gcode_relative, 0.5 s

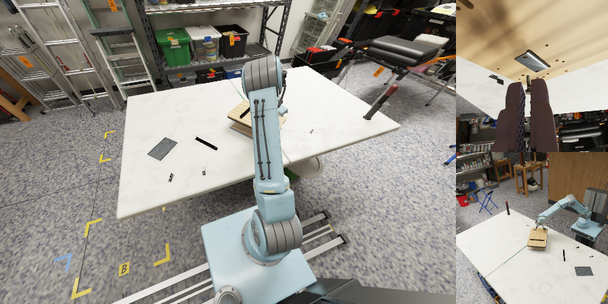R 579 -334 141, 7 -44 -89, 98 18 -1, 7. Base. Camera 11 159 675, 59 -21 -78, -34 -94 0

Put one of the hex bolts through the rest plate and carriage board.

G91 G1 X-1.4 Y-0.6 Z-14.9 A0.0 B0.0 C0.0 S7.8
